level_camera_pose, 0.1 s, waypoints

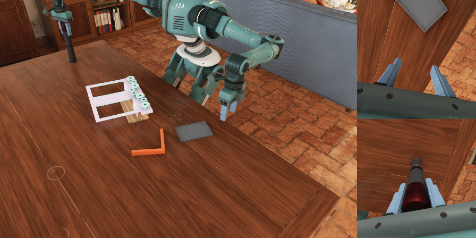R -636 610 1508, 0 100 0, -90 1 44, 38. L 204 630 804, -1 100 0, 63 0 78, 60. Base. Camera 1554, 1 64 77, 100 -2 0
R341653627500600500410501544038 L551658451499600500563500578060 B500500500

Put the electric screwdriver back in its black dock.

R341654627500600500410500543028 L551658451499600501563500578060 B500499500
